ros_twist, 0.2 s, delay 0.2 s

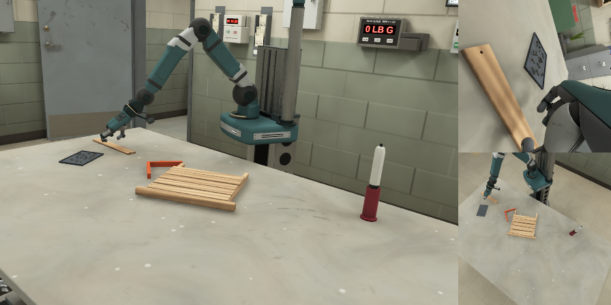R 639 -69 26, 20 -42 -89, 90 43 0, 30, tips 16 16 107, 16 78 108, 7 44 74. Base. Camera 905 1599 501, -42 -86 -29, -90 42 6

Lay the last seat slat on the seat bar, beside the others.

twist: {linear: {x: -0.002, y: -0.001, z: -0.034}, angular: {x: 0.00, y: 0.05, z: 0.00}}
gripper: {position: 0.029}
thumb: {thumb_x: 0.000, thumb_y: 0.000, thumb_z: 0.000}
index: {index_x: 0.000, index_y: 0.000, index_z: 0.000}
middle: {middle_x: 0.000, middle_y: 0.000, middle_z: 0.000}
cmd_vel: {linear: {x: 0.000, y: 0.000}, angular: {z: 0.00}}
